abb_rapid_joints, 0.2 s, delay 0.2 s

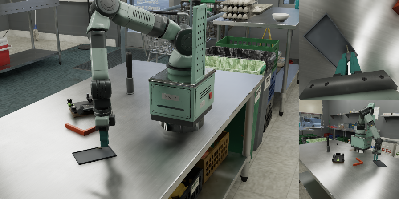R joints -39 61 34 113 -72 31 -81, 171 360 32, 0 0 -100, 47 -88 0, 13. Camera -629 1469 713, 44 -83 -35, -88 -47 -2
MoveAbsJ [-39.1,61.4,33.7,113.1,-72.5,30.7,-81.0], vmax, fine, tool0;
g_MoveTo 13.3;

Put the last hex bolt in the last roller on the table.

MoveAbsJ [-40.3,62.8,32.5,112.3,-73.9,29.8,-79.6], vmax, fine, tool0;
